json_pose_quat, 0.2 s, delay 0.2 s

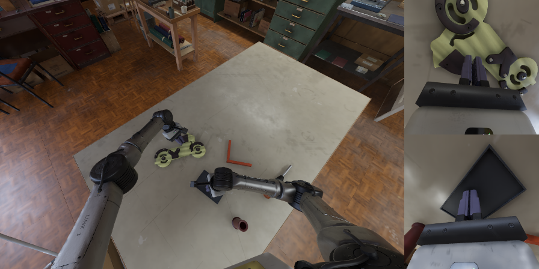R 290 -78 19, -1 25 -97, 100 -2 -1, 2. L 571 11 36, -42 -29 -86, -58 81 0, 6. Base. Head -16 62. Camera 222 -18 733, 45 -13 -88, -27 -96 0
{"right": {"position": [0.290, -0.078, 0.019], "rotation": [0.094, -0.711, -0.692, -0.086], "gripper": 0.002}, "left": {"position": [0.571, 0.011, 0.036], "rotation": [0.254, 0.294, -0.918, 0.079], "gripper": 0.006}, "base": [0.000, 0.000, 0.000], "head": [-0.275, 1.082]}

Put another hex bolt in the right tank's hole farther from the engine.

{"right": {"position": [0.288, -0.078, 0.017], "rotation": [0.095, -0.711, -0.692, -0.085], "gripper": 0.000}, "left": {"position": [0.571, 0.011, 0.035], "gripper": 0.021}}
